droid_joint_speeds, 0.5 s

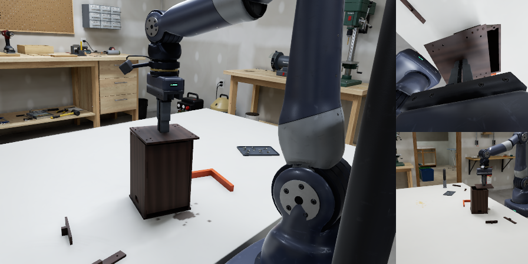R joints -2 14 91 0 76 -69, 432 16 223, -2 0 -100, 95 -32 -2, 7. Torso joints 405. Base. Camera -130 503 436, 65 -70 -29, -72 -69 6

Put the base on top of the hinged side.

[0.09, 0.15, -0.14, 0.00, -0.02, -0.09, 1.00, 0.000, 0.000, 0.000, 0.000]
